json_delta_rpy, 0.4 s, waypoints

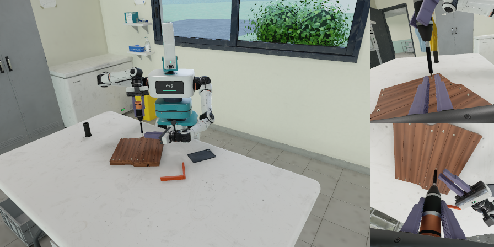R 532 -110 249, 52 14 -84, -25 97 0, 36. L 530 -77 113, -26 -96 -12, -97 26 3, 14. Base. Camera 1914 384 875, -89 -14 -44, -14 99 -4

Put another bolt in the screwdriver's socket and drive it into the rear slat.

{"right": {"position": {"x": 40.7, "y": 30.9, "z": 50.8}, "rotation": {"roll": 0.7, "pitch": 0.3, "yaw": 0.5}, "grip": 0.00}, "left": {"position": {"x": 2.5, "y": 64.5, "z": -6.0}, "rotation": {"roll": 16.8, "pitch": 15.3, "yaw": 7.1}, "grip": 0.08}}
